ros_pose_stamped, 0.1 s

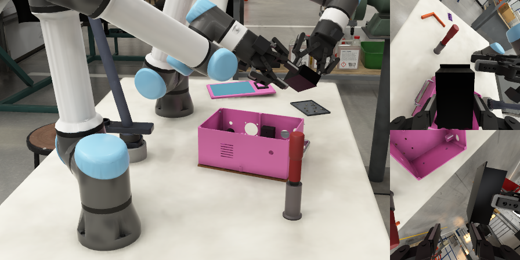R 462 -97 307, 82 -2 -58, 42 71 56, 51. L 521 -5 293, -44 -57 -70, -81 -8 58, 57. Camera 427 -1422 690, -14 91 -38, 99 15 -2
right_pose: {position: {x: 0.4625, y: -0.0972, z: 0.3068}, orientation: {x: 0.342, y: 0.820, z: 0.163, w: 0.429}}
right_gripper: {position: 0.0506}
left_pose: {position: {x: 0.5211, y: -0.0050, z: 0.2935}, orientation: {x: 0.735, y: -0.555, z: -0.003, w: 0.390}}
left_gripper: {position: 0.0575}

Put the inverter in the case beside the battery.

right_pose: {position: {x: 0.4758, y: -0.1487, z: 0.3025}, orientation: {x: 0.306, y: 0.852, z: 0.150, w: 0.397}}
left_pose: {position: {x: 0.5012, y: -0.0052, z: 0.2822}, orientation: {x: 0.729, y: -0.591, z: -0.004, w: 0.345}}
left_gripper: {position: 0.0444}
